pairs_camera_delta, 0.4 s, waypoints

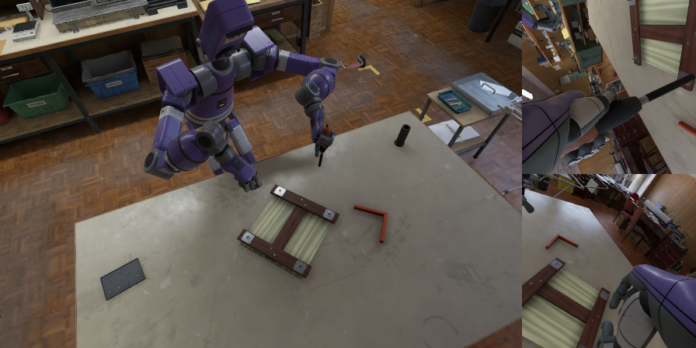R -46 38 1020, 5 61 79, 83 42 -37, 11, tips 18 29 106, 18 66 108, 6 43 74, -10 40 66. L 272 -101 1080, 83 56 -4, 53 -75 40, 0, tips 65 -96 79, 22 -33 77, 6 -29 71, -10 -30 68. Base. Camera 1119, -5 -61 -79

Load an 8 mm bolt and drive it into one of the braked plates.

R: position x=+0 y=+1 z=+1 grip=-1 thumb thumb_x=+0 thumb_y=+0 thumb_z=+0 index index_x=+0 index_y=+0 index_z=+0 middle middle_x=+0 middle_y=+0 middle_z=+0 ring ring_x=+0 ring_y=+0 ring_z=-1 | L: position x=+0 y=+0 z=+0 rotation rx=+0.1 ry=-0.2 rz=+0.0 thumb thumb_x=+0 thumb_y=+0 thumb_z=+1 index index_x=+0 index_y=+0 index_z=-5 middle middle_x=+0 middle_y=-2 middle_z=-7 ring ring_x=-1 ring_y=-2 ring_z=-7 | base forward=+0 left=+0 turn_left=+0.0
